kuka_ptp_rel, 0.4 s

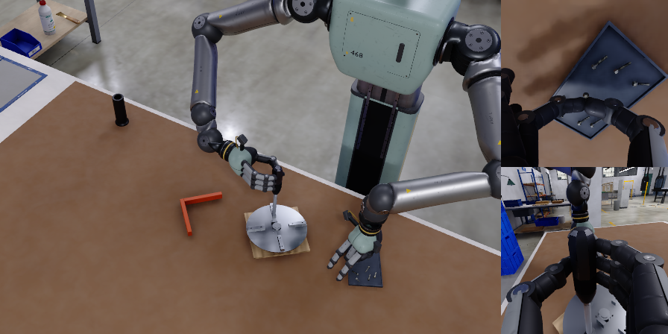R joints 17 64 -52 101 -21 49 124, 430 -144 192, 12 99 -5, 99 -12 2, 23, tips 0 -21 145, 23 19 146, 0 19 146, -23 19 146. L joints 64 35 -93 99 -73 -25 118, 457 152 26, 3 -2 -100, -85 53 -4, 0, tips 0 9 128, 23 -84 142, 0 -6 130, -23 -85 142. Torso joints 788. Base. Camera 1499 333 1477, -61 -32 -73, -48 88 2

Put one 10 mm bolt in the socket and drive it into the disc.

R: PTP_REL {A1 -0.65, A2 1.67, A3 1.51, A4 3.14, A5 0.99, A6 -1.06, A7 1.75}
R: GRIP(7.6)
L: PTP_REL {A1 8.40, A2 0.50, A3 -5.56, A4 4.98, A5 -0.19, A6 5.01, A7 5.46}
L: GRIP(0.1)
